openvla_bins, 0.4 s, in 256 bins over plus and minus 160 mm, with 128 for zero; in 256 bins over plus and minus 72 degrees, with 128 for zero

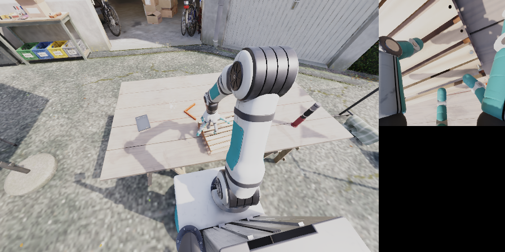R 148 -2 867, 12 58 80, -35 -73 58, 87, tips 0 -58 147, 113 -37 129, 28 38 146, -29 40 147, -113 -37 129. Base. Head -11 55. Camera 1573, 0 -58 -82

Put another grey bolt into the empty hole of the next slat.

129 127 129 129 131 132 88 128 138 126 128 128 128 122 119 118 134 119 116 128 128 128 128 128 128 128 128
